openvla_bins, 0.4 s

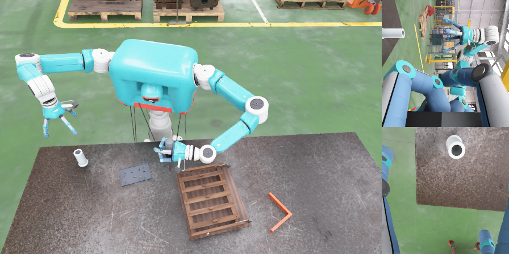R -561 -10 1075, -5 65 76, -55 61 -57, 126, tips 0 -72 123, 94 0 111, 0 72 123, -96 0 108. L -146 90 1006, -99 -10 3, -3 7 -100, 0, tips 0 3 115, 6 0 79, 0 -10 78, -7 0 79. Base. Camera 1105, 4 -65 -76

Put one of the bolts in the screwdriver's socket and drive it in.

128 128 128 128 129 129 255 128 128 128 128 128 128 128 128 128 128 128 128 128 128 128 128 128 128 6 128 128 128 128 128 128 128 128 128 128 128 128 131 128 127
